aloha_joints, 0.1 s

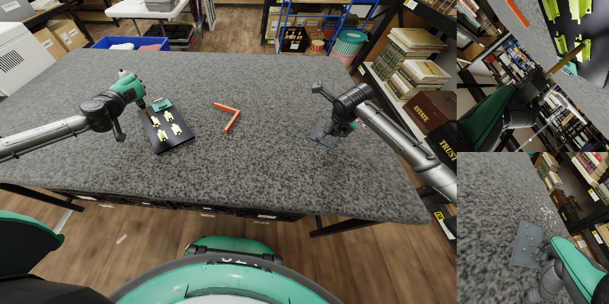R joints 45 45 -42 95 29 -93 80, 547 -301 41, -11 14 -98, 63 -75 -17, 39, tips 15 10 116, 15 84 117, 6 43 74, -10 40 66, -21 39 59. L joints 36 78 -48 111 -23 -35 8, 602 416 189, 75 66 -7, -64 75 16, 0, tips 35 -64 103, 20 -39 66, 6 -38 66, -10 -33 63, -21 -32 61. Torso joints 230. Base. Camera 137 8 508, 55 7 -83, 10 -99 -1
[0.624, 1.366, -0.838, 1.942, -0.400, -0.606, 0.138, 0.00, 0.035, -0.064, 0.103, 0.020, -0.039, 0.066, 0.006, -0.038, 0.066, -0.010, -0.033, 0.063, -0.021, -0.032, 0.061, 0.792, 0.788, -0.731, 1.663, 0.513, -1.618, 1.399, 0.41, 0.015, 0.010, 0.116, 0.015, 0.084, 0.117, 0.006, 0.043, 0.074, -0.010, 0.040, 0.066, -0.021, 0.039, 0.059, 0.230, 0.000, 0.000, 0.000]

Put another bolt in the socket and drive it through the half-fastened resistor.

[0.619, 1.372, -0.835, 1.942, -0.409, -0.603, 0.149, 0.00, 0.034, -0.065, 0.102, 0.021, -0.047, 0.057, 0.005, -0.045, 0.058, -0.010, -0.041, 0.054, -0.022, -0.039, 0.048, 0.792, 0.788, -0.731, 1.664, 0.514, -1.617, 1.399, 0.41, 0.015, 0.010, 0.115, 0.015, 0.084, 0.117, 0.006, 0.044, 0.074, -0.010, 0.040, 0.066, -0.021, 0.039, 0.059, 0.230, 0.000, 0.000, 0.000]
